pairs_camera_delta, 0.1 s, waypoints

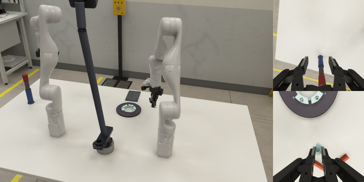R 118 84 1679, -2 87 48, 44 -43 79, 16. L -620 -166 1722, -1 87 50, 10 50 -86, 56. Camera 991, 2 -87 -49

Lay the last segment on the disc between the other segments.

R: position x=-31 y=-1 z=+2 rotation rx=+0.2 ry=+3.3 rz=+1.9 grip=-9 | L: position x=-28 y=-3 z=-8 rotation rx=-0.4 ry=+1.1 rz=+1.0
